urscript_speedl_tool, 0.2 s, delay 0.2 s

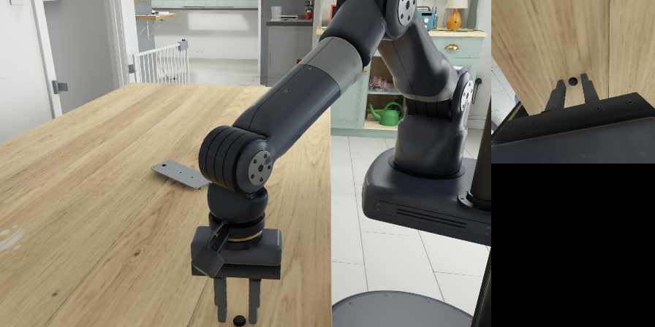R -12 406 458, 0 100 0, -100 0 8, 31. Base. Camera 429, 0 38 93, 100 0 0

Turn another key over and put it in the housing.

speedl(in_tool([0.003, -0.001, 0.011, 0.00, 0.00, 0.00]), a=5)
rq_move(191)
set_base([0.000, 0.000, 0.00])
